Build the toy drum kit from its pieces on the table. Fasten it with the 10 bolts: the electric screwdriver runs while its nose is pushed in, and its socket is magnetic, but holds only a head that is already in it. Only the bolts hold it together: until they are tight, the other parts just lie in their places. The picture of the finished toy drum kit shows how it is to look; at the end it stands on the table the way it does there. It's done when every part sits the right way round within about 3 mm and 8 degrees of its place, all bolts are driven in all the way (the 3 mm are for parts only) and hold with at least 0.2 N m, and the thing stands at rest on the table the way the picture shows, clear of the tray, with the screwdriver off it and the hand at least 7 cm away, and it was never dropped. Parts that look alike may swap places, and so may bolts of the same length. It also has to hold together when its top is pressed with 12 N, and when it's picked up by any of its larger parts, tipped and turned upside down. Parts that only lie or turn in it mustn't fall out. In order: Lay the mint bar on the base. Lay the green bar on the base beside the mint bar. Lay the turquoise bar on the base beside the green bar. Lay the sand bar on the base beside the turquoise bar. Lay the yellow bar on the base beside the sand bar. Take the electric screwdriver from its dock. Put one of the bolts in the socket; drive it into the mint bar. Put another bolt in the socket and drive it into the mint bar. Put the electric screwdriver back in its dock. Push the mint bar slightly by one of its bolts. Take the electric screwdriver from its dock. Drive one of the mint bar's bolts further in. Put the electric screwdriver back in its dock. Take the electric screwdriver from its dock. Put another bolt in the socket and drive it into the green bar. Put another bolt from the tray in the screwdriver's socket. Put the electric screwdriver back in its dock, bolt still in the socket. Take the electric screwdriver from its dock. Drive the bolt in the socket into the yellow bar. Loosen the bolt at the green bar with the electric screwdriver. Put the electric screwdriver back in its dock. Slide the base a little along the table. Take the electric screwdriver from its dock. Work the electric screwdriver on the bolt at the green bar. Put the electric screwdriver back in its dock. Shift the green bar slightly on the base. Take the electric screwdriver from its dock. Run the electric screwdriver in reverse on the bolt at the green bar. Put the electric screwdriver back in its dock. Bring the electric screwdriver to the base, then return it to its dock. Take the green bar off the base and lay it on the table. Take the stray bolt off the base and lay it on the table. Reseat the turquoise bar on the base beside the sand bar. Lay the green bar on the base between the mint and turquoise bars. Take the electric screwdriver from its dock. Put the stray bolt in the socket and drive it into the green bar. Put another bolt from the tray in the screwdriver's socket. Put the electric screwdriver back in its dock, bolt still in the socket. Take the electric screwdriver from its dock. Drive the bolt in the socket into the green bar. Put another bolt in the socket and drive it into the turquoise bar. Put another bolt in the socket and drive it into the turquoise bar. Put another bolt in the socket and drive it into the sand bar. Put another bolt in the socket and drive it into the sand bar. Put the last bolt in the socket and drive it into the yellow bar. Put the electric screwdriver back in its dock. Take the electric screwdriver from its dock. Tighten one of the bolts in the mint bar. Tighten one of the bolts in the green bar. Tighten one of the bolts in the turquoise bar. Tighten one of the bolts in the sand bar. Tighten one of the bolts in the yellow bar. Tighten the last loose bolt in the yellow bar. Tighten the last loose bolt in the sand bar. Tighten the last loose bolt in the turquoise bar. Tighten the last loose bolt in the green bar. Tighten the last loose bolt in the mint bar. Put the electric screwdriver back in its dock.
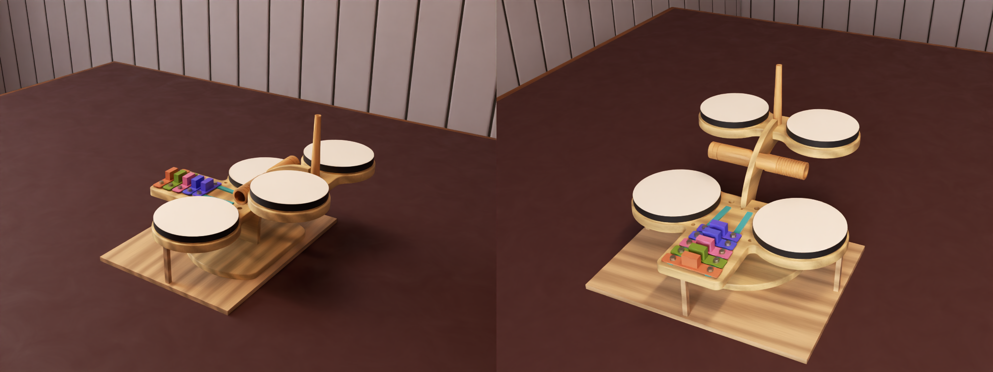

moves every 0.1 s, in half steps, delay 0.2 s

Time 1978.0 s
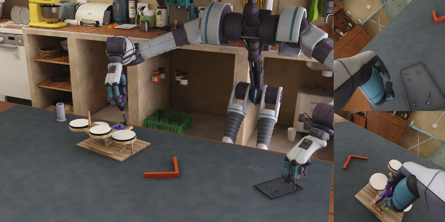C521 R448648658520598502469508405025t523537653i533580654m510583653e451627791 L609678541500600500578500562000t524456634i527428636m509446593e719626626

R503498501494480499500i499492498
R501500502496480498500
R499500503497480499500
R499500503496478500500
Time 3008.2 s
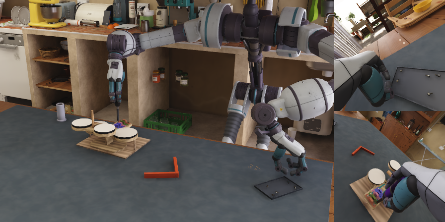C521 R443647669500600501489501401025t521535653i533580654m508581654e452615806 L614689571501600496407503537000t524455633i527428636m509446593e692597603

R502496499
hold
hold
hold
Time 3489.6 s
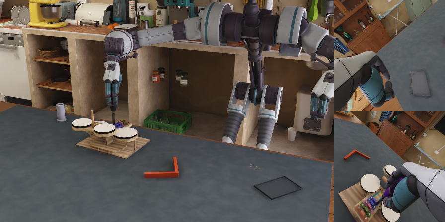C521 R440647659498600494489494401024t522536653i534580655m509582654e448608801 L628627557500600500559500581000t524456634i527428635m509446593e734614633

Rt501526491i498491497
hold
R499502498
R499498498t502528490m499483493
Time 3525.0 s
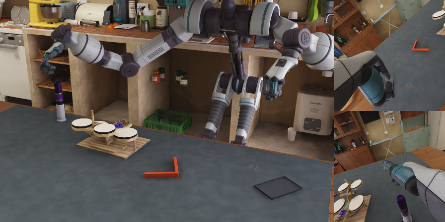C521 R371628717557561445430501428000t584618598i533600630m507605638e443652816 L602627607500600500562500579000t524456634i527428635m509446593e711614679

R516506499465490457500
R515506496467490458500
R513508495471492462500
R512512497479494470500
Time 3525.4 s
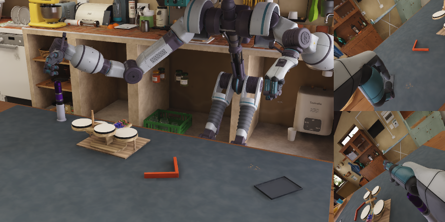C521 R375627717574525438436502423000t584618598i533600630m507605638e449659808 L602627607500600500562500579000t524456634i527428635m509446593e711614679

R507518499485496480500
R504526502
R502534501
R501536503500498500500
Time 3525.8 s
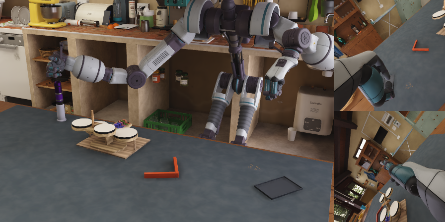C521 R377629716579501439439502421000t584618598i533600630m507605638e454663803 L602627607500600500562500579000t524456634i527428635m509446593e711614679

R501540503
R498544504
R498550504
R499552502
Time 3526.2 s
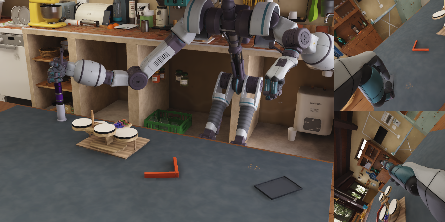C521 R377638717580500440440502420000t584618598i533600630m507605638e455665804 L602627607500600500562500579000t524456634i527428635m509446593e711614679

R500552500
R500544500
R500534500
R501522498
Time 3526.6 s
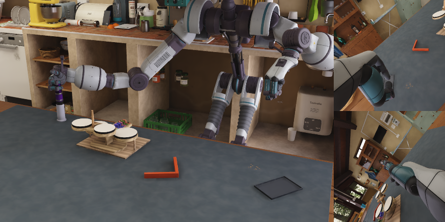C521 R377648717580500440440502420000t584618598i533600630m507605638e456666804 L602627607500600500562500579000t524456634i527428635m509446593e711614679

R501514498
hold
hold
hold
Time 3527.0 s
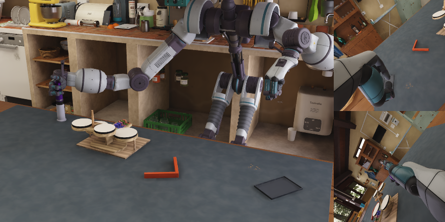C521 R377652717580500440440502420000t584618598i533600630m507605638e457666804 L602627607500600500562500579000t524456634i527428635m509446593e711614679

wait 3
Ri500493497m500492496
Ri499484491m500482490
Ri499485491m500483490
Ri500499500m500484489
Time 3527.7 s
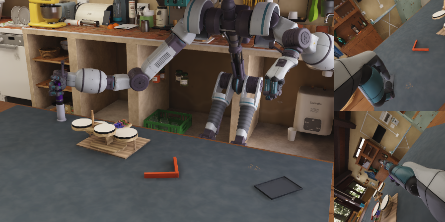C521 R377652717580500440440502420000t584618598i533596628m507600635e457666804 L602627607500600500562500579000t524456634i527428635m509446593e711614679

Ri500506504m500486488
Rm500488487
Ri500497498m500498498
Rt498501500m500498498
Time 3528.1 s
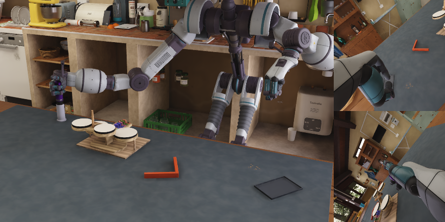C521 R377652717580501440440502420000t584618598i532592626m507577617e457666804 L602627607500600500562500579000t524456634i527428635m509446593e711614679

R500500500t496502499i500494497m500497497
Rt496502499i500494496
Rt495502499i500493495m500496495
R499500497502502501500t494502499i500493495m500496495
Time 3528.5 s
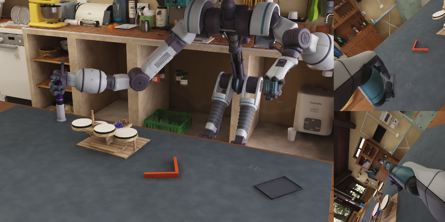C521 R377652717580501440440502420000t581619598i532586623m507575616e456666803 L602627607500600500562500579000t524456634i527428635m509446593e711614679

R500502496504502500500t494502499i500494495m500496495
R501502494505500498500
R499502493504500500500t501500500i500496496m500497496
R500502491504500500500t505498501i500496496m500497496
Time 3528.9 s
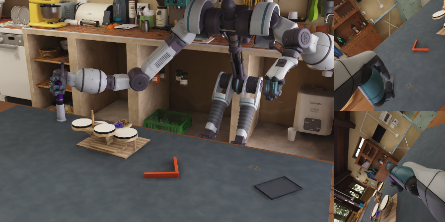C521 R377652716580502439439503420000t575621597i532577616m507571613e456666803 L602627607500600500562500579000t524456634i527428635m509446593e711614679

R500500491504500500500t508497502m500497496
R499500493504500500500i500496496m500497496
R499502493m500497496
R501502494502500501500i500497496m500497495
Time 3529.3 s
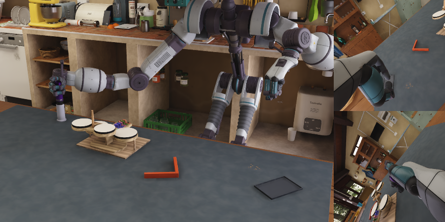C521 R377652714580504440440505420000t582619598i532574614m507568611e456665803 L602627607500600500562500579000t524456634i527428635m509446593e711614679

R501502494i499497496
R499502493501500503500i499497496m500497495
R500502491i500497496
R499502493499500497500i500497496m500498495
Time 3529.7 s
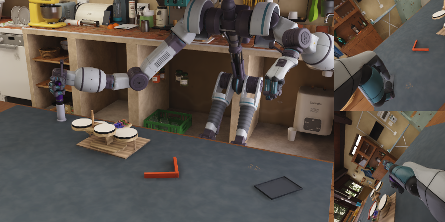C521 R377653713580506440440505421000t585618598i531570612m507564608e455665803 L602627607500600500562500579000t524456634i527428635m509446593e711614679

R499502493498500495500i500497496m500498495
R499502493496500494500i500497496m500498495
R501504494494500493500i501497496m500498495
R501504494494500493500i501497496m500498495
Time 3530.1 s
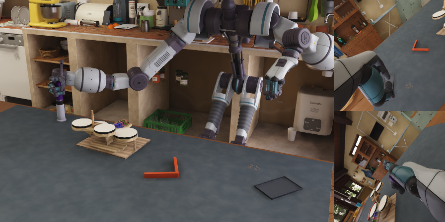C521 R377652711579503439439505421000t585617598i531567610m507560605e455665801 L602627607500600500562500579000t524456634i527428635m509446593e711614679

R500504491494500493500m500498495
R502502492495500491500i500497496m500498495
R502502492493500490500i500497496m500498495
R501502494493498490500i500497496m500498495
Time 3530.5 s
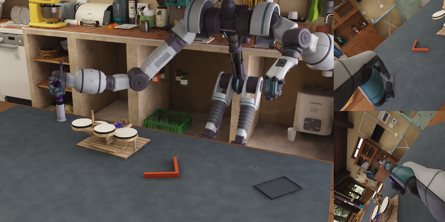C521 R377652710579499439439504421000t586617598i532565609m507557603e456665799 L602627607500600500562500579000t524456634i527428635m509446593e711614679

R502502492493498490500i500497496m500499495
R502502490493498490500i500497496m500499495
R502500490493498490500i500497496m500499495
R502500490494498489500i500497496m500499495
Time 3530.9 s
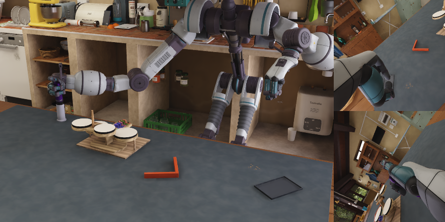C521 R377651709579494439439503421000t588615599i532562607m507554599e457666797 L602627607500600500562500579000t524456634i527428635m509446593e711614679

R501500489494498489500i500498496m500499495
R502500492492498489500i500498495m500499495
R502500496489498490500i500498495m500499495
R502498496489498490500i500498495m500499495
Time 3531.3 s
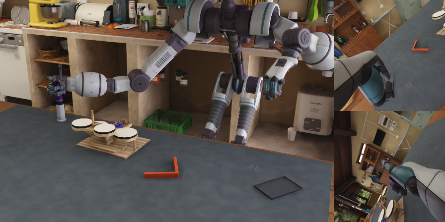C521 R376650708578487439439503421000t589615599i531559605m507551595e458666795 L602627607500600500562500579000t524456634i527428635m509446593e711614679

R502498496489498490500i500498495m500499495
R502496496489496490500i500498495m500500495
R502496496491496491500i500498495m500500495
R501494498492498489500m500500495
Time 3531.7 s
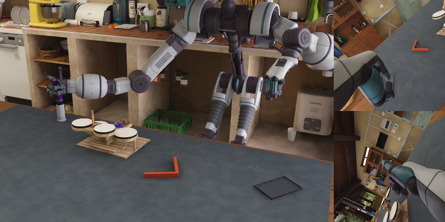C521 R376649708577480440438499421000t590615598i531556603m508548590e459667793 L602627607500600500562500579000t524456634i527428635m509446593e711614679

R500492500493498488500i500498495m500500495
R500492500493498488500m500500495
R501490498493498490500i500498495m500500495
Rm500500495
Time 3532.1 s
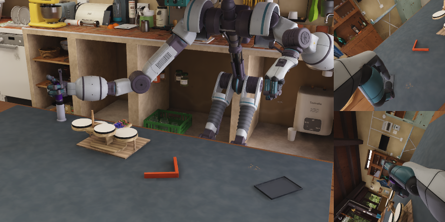C521 R376648708576472442439499421000t590614598i531554601m508546587e459667791 L601627607500600500562500579000t524456634i527428635m509446593e711614679

R503494499497500496500i500498495m500500495
hold
R503496499499500497500m499500495
Ri500498495
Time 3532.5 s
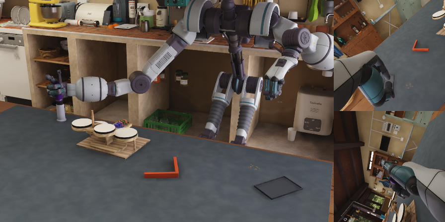C521 R376647708576469443439499421000t590615598i531552599m508544584e460667790 L601627607500600500562500579000t524456634i527428635m509446593e711614679

Rm500500495
hold
hold
R502498501i500499495m500500495
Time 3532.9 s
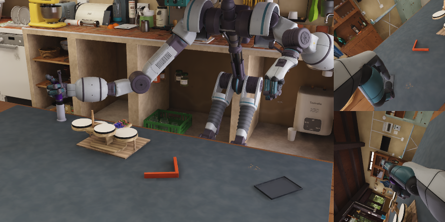C521 R376647708576468443439499420000t590614598i531551599m508543583e460667790 L601627607500600500562500579000t524456634i527428635m509446593e711614679

hold
hold
hold
hold
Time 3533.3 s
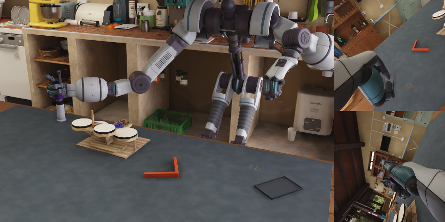C521 R376647708576468443440498420000t590615598i531551598m508543583e459666790 L601627607500600500562500579000t524456634i527428635m509446593e711614679

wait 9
L497500501
R504494502500502500500 L489500504
R504488502499502502500i500499495 L474500508
R505480504496502505500 L449500516
R506472507493502506500m499501495 L426502521
R504466506495502506500 L409500524
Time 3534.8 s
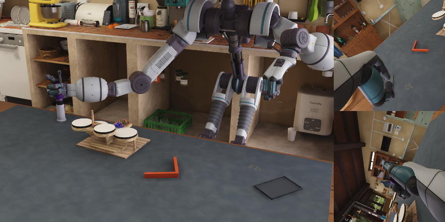C521 R376646708576468443439497421000t590615598i531551598m508543583e460667790 L598627608500600500562500579000t524456634i527428635m509446593e707616677

R502458505496502505500 L402498525
R501448503496502505500 L402496525
R502442501 L404498526
R500432500 L403498528
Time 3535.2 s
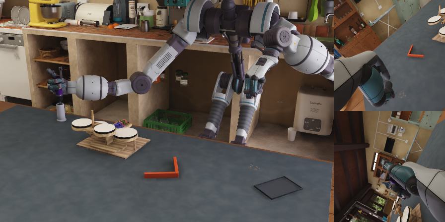C521 R377638709576468444438491422000t590615598i531551598m507543583e461667789 L579627613500600500562500579000t524456634i527428635m509446593e690624667

R504432497 L401500528
R514440493501496503500 L398500529
R529454485501494503500e509504485 L398500529e407508472
R548468472500492500500 L399498528
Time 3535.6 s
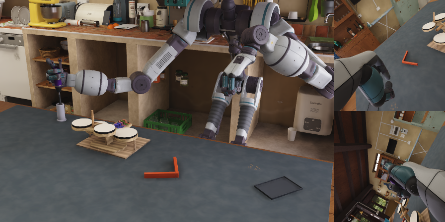C521 R378624708577469444439490421000t590615598i531551598m507543583e460666788 L555627619500600500562500579000t524456634i527428635m509446593e670628660

R565482460500488500500 L400500526
R575494453500486500500 L400504526
R578498451499486502500 L399504528
R585502451499484502500 L399502528
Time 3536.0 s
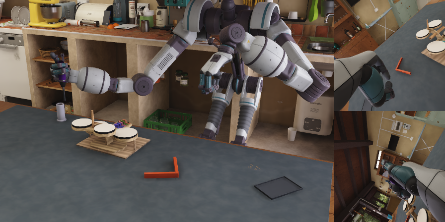C521 R390619701581469450445490417000t590615598i531551598m507543583e466670783 L534627625500600500562500579000t524456634i527428635m509446593e649629656

R588502449500484500500 L399498528e409494492
R588500449502484501500 L401496527
R589498447501484503500 L403498528
R591496448499484502500 L403500528
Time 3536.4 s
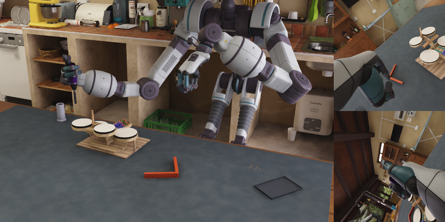C521 R406620692585468458453490412000t590615598i531551598m507543582e474675778 L515627629501600500562499579000t524456634i527428635m509446593e629628654

R593498444499482502500 L406508527
R589494442501482503500 L420524524
R587494441501484503500e518506491 L434546522e456514515
R588496444499484502500e512508503 L449570518
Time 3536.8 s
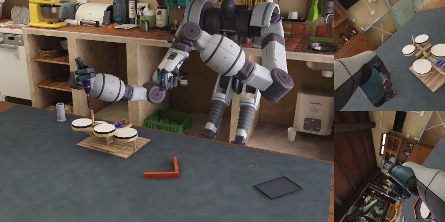C521 R426620681590468469465490407000t590615598i531551598m507543582e482677773 L495628635501600500562499579000t524456634i527428635m509446593e611628656

R589502447500484500500e506508511 L458582514
R587506450502486501500 L467586509
R581510454502488501500e508506506 L474574508
R577510459499488502500e504504506 L481552507
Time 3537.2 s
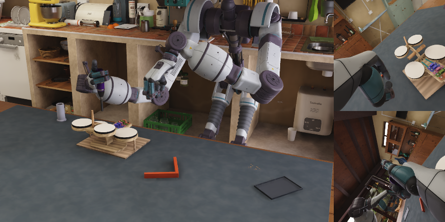C521 R444620670593468480476490403000t590615598i531551598m507543582e485679773 L484642638501600500562499579000t524456634i527428635m509446593e606634660

R564512466499488502500 L489530504
R544510477501492503500 L496512503
R526504488502496501500
R511500496
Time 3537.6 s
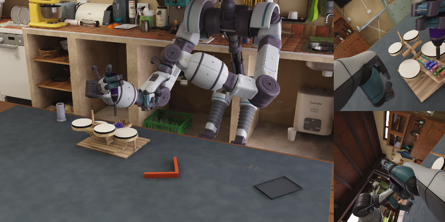C521 R459622662594468489485490402000t590615598i531551598m507543582e487680772 L481652640500600500562500579000t524456634i527428635m509446593e605638662

hold
L500500500
R499498502500500504500
R500498500
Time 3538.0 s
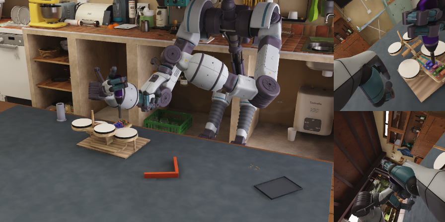C521 R461623661594468489486490401000t590615598i531551598m507543582e488680772 L481652640500600500562500579000t524456634i527428635m509446593e606638662

R500498500
Rm500501495
hold
hold
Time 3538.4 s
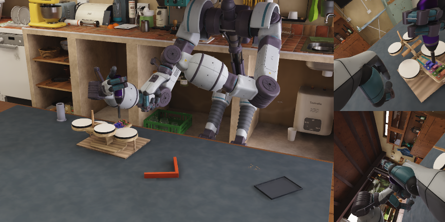C521 R461623661594469490486490401000t590615598i531551598m508543582e487680772 L481652639500600500562500579000t524456634i527428635m509446593e606638662

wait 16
R502500501
R503506504498500499500e495502511
R505512504e493504519
R504514506e492504523
R504510506e492502518
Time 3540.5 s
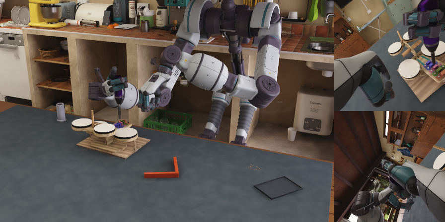C521 R461624662594468490486490402000t590615598i531551598m508543582e487680774 L481652639500600500562500579000t524456634i527428635m509446593e606638662

hold
Ri500499495
R500498500
hold
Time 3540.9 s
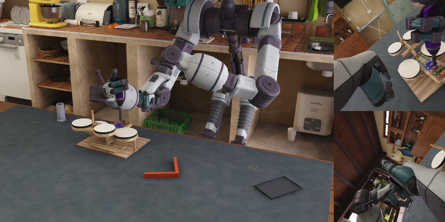C521 R462626662594468490486490402000t590615598i531551598m508542582e486681776 L481652639500600500562500579000t524456634i527428635m509446593e606638662

Rm500501495
hold
R500500500
R500500500497500501500
R499500502
R501500503
R501502503
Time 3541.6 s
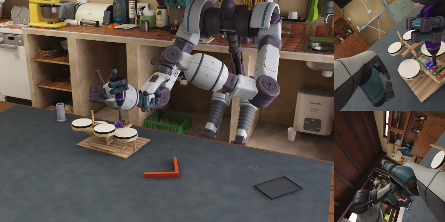C521 R462626662594467490486489402000t590615598i531551598m508542582e486681776 L481652639500600500562500579000t524456634i527428635m509446593e606638662

hold
hold
R500502500
hold
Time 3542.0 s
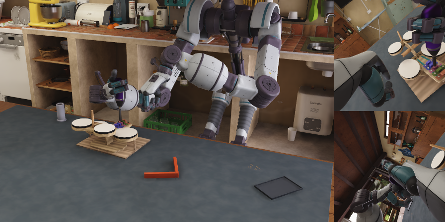C521 R462626663594467490486489402000t590615598i531551598m508542582e486681776 L481652639500600500562500579000t524456634i527428635m509446593e606638662

R501502503
R502502501
hold
R501500498
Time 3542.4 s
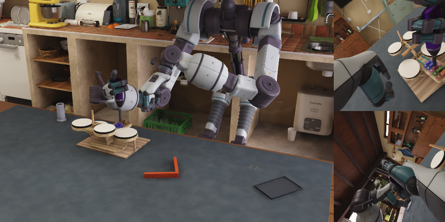C521 R462627663594467490486489402000t590615598i531551598m508542582e486681776 L481652639500600500562500579000t524456634i527428635m509446593e606638662

R501500498
R500502500
hold
R500502500
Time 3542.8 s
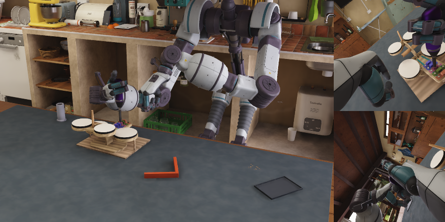C521 R462628662594467490486489402000t590615598i531551598m508542582e486681776 L481652639500600500562500579000t524456634i527428635m509446593e606638662

R500502500
hold
R500498500
hold
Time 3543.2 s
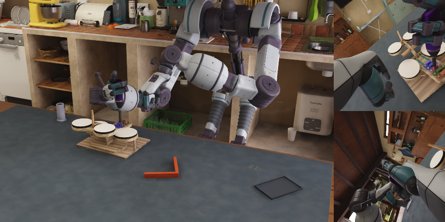C521 R462628663594468490486488402000t590615598i531551598m508542582e486681776 L481652639500600500562500579000t524456634i527428635m509446593e606638662

hold
hold
hold
hold
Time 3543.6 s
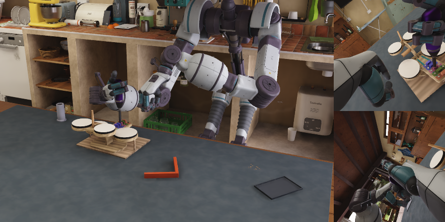C521 R461628662594468490486489402000t590615598i531551598m508542582e486681776 L481652639500600500562500579000t524456634i527428635m509446593e606638662

hold
hold
hold
hold
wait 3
